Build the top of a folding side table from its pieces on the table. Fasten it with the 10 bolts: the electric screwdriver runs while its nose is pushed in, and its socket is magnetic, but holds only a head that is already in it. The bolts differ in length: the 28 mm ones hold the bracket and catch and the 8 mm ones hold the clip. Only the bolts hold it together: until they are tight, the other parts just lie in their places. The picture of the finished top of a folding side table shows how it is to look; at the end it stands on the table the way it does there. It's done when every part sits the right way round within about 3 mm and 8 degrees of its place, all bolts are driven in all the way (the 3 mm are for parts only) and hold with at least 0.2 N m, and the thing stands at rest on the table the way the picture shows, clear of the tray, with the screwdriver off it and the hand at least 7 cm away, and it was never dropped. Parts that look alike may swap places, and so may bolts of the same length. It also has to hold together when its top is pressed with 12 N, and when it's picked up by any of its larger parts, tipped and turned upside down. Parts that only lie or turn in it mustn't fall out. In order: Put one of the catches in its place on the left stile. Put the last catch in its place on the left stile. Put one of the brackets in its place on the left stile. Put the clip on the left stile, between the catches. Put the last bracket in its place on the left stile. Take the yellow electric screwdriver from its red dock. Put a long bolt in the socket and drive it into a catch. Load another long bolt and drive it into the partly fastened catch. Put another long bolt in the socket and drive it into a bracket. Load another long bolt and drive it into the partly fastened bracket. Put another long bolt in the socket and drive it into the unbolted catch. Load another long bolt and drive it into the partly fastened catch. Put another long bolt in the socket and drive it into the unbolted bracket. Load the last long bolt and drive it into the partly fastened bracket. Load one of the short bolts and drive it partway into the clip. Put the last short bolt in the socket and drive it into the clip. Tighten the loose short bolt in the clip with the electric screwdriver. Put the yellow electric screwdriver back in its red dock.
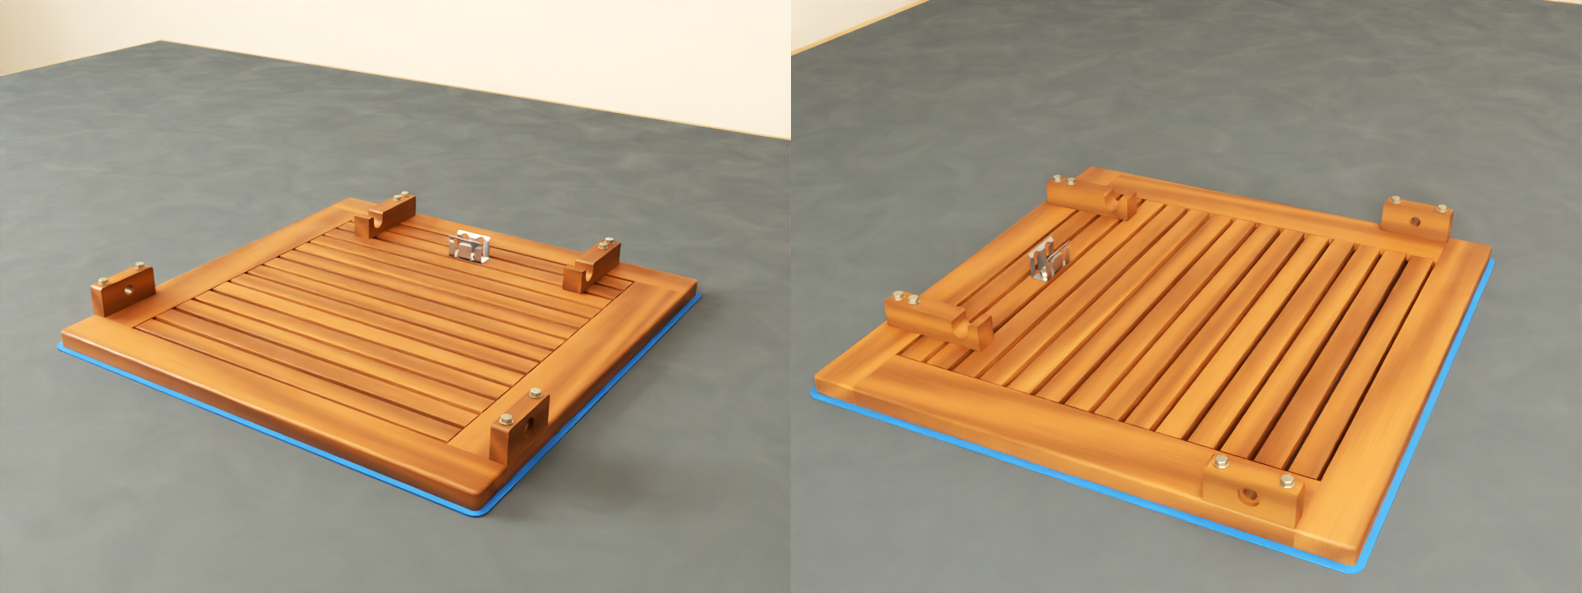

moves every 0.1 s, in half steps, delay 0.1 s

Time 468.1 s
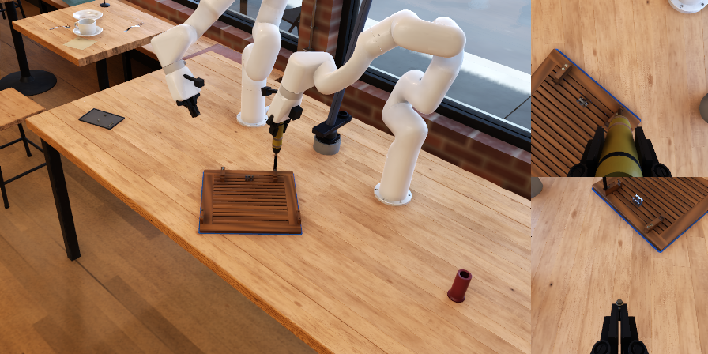C537 R449749670544583466439500421002e508641717 L521735628482597518573501569033e632642616

hold
L502508499
L502508499
hold
hold
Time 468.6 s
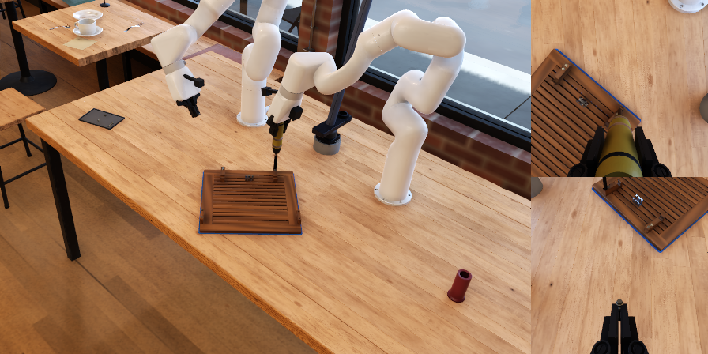C537 R449749670544583466439500421002e508641717 L521736627482597518573501568033e632642616

hold
hold
hold
hold
hold
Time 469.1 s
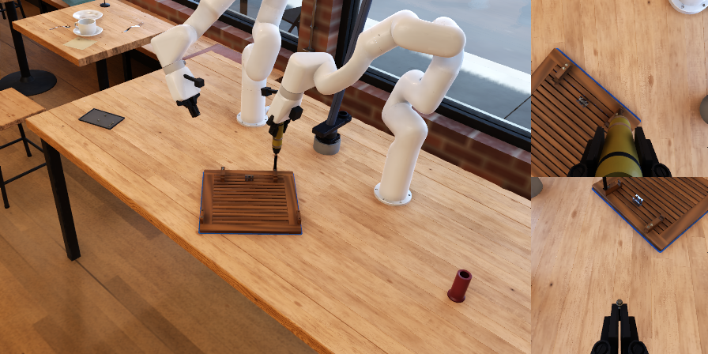C537 R449749670544583466439500421002e508641717 L521736627481597518572501569033e632642616

hold
hold
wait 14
L502504499
L500496500
L500490500
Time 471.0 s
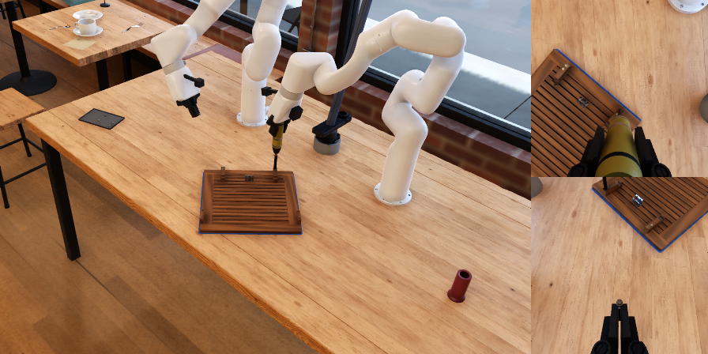C537 R449749670544583466439500421002e508641717 L521735627481597518573501568033e633642616

L501488502
L501482502
L498474501
L497474499
L499476498
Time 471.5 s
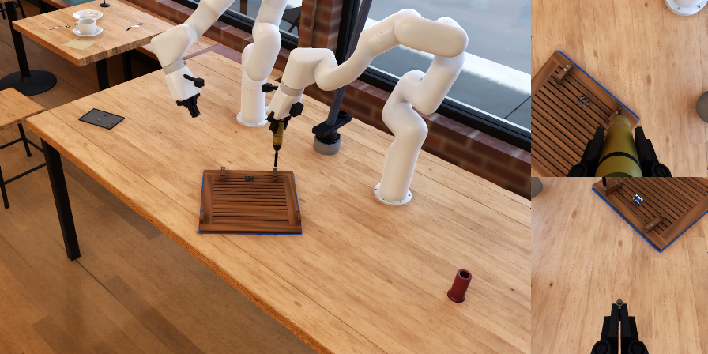C537 R449749670544583466439500421002e508641717 L522732628482597518573501568033e634642617

L499480498
hold
hold
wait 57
L498492501
L498480501e503500493
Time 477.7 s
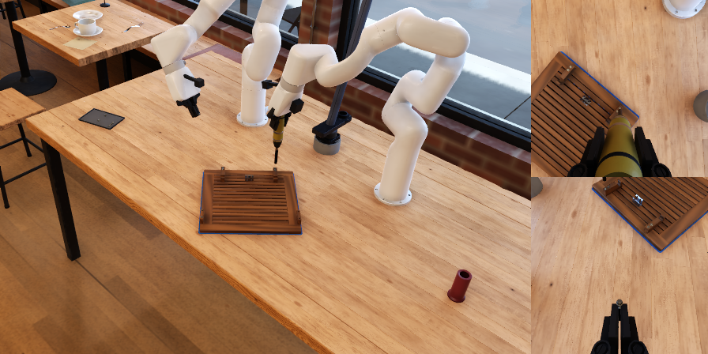C537 R449749670544583466439500421002e508641717 L522729627482597518573501568033e635642617

L490464504502506503500
L479452508504514507500
L462452519507526515500
L449462527511538521500
L436470530512544528500
